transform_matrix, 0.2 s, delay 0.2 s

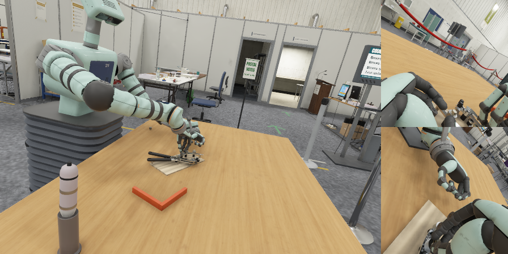R 565 -61 52, -1 -1 -100, 55 84 -2, 2, tips 13 33 104, 20 46 105, 6 49 105. L 598 30 54, -25 -95 -18, -97 25 0, 5, tips 15 -27 91, 15 -52 92, 6 -36 62. Base. Camera 739 -945 449, -16 94 -30, 97 21 14
right matrix: -0.835 0.550 -0.011 0.565 0.550 0.835 -0.012 -0.061 0.003 -0.016 -1.000 0.052; gripper: 0.002; thumb: 0.013 0.033 0.104; index: 0.020 0.046 0.105; middle: 0.006 0.049 0.105
left matrix: -0.042 -0.967 -0.250 0.598 -0.173 0.254 -0.952 0.030 0.984 0.003 -0.178 0.054; gripper: 0.005; thumb: 0.015 -0.027 0.091; index: 0.015 -0.052 0.092; middle: 0.006 -0.036 0.062
base: 0.000 0.000 0.000

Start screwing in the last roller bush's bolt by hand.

right matrix: -0.213 0.977 -0.006 0.564 0.977 0.213 -0.001 -0.060 0.000 -0.006 -1.000 0.051; gripper: 0.000; thumb: 0.014 0.036 0.103; middle: 0.005 0.047 0.104
left matrix: -0.041 -0.967 -0.250 0.598 -0.173 0.253 -0.952 0.030 0.984 0.004 -0.178 0.053
